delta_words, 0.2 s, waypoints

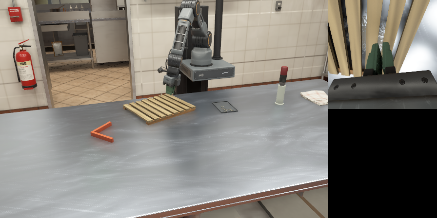R 21 556 1541, -16 98 10, 58 1 81, 6. Base. Camera 638, -1 40 92, 100 2 0

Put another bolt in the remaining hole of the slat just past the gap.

R left 46 down 3 away 22 tipnear 5 cw 7 tipright 5 close 6 B500500500
